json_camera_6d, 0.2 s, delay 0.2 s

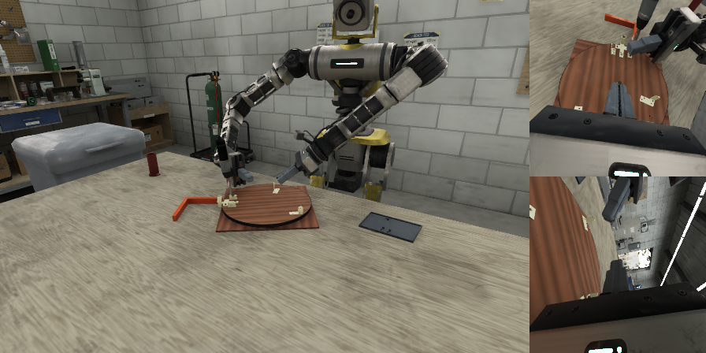R -51 5 1020, 49 31 -81, -3 -93 -37, 0. L 54 8 993, -76 59 28, 5 -37 93, 2. Base. Camera 481, -4 -93 -37
{"right": {"position": [-0.051, 0.005, 1.020], "rotation": [0.869, -0.213, 0.447, -0.035, -0.927, -0.374], "gripper": 0.000}, "left": {"position": [0.054, 0.008, 0.993], "rotation": [-0.652, -0.718, -0.245, 0.054, -0.366, 0.929], "gripper": 0.002}, "base": [0.000, 0.000, 0.000]}

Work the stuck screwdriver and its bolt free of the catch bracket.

{"right": {"position": [-0.051, 0.005, 1.020], "rotation": [0.869, -0.213, 0.446, -0.035, -0.927, -0.374], "gripper": 0.000}, "left": {"position": [0.054, 0.008, 0.993], "rotation": [-0.652, -0.718, -0.245, 0.054, -0.366, 0.929], "gripper": 0.000}, "base": [0.000, 0.000, 0.000]}
